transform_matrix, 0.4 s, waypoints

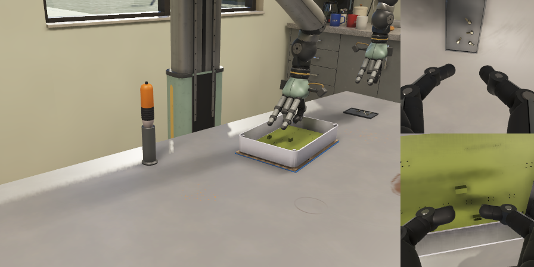R 389 -2 83, 2 -14 -99, 20 -97 14, 26, tips 0 -23 129, 23 98 133, 0 21 131, -23 101 131. L 354 521 142, 1 0 -100, -18 98 0, 29, tips 0 24 145, 23 -103 129, 0 -22 146, -23 -102 129. Base. Camera 1172 -997 514, -73 58 -35, 62 78 1
right matrix: 0.979 0.204 0.023 0.389 0.205 -0.968 -0.142 -0.002 -0.007 0.144 -0.990 0.083; gripper: 0.026; thumb: 0.000 -0.023 0.129; index: 0.023 0.098 0.133; middle: 0.000 0.021 0.131; ring: -0.023 0.101 0.131
left matrix: -0.984 -0.179 0.005 0.354 -0.179 0.984 -0.001 0.521 -0.005 -0.002 -1.000 0.142; gripper: 0.029; thumb: 0.000 0.024 0.145; index: 0.023 -0.103 0.129; middle: 0.000 -0.022 0.146; ring: -0.023 -0.102 0.129
base: 0.000 0.000 0.000

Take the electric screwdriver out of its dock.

right matrix: 0.979 0.204 0.023 0.390 0.205 -0.968 -0.142 -0.002 -0.007 0.144 -0.990 0.108; gripper: 0.027; thumb: 0.000 -0.023 0.128; index: 0.023 0.103 0.129; middle: 0.000 0.021 0.130; ring: -0.023 0.103 0.129
left matrix: -0.984 -0.179 0.005 0.354 -0.179 0.984 -0.002 0.521 -0.005 -0.003 -1.000 0.142; gripper: 0.028; thumb: 0.000 0.025 0.145; index: 0.023 -0.102 0.129; middle: 0.000 -0.022 0.147; ring: -0.023 -0.102 0.130
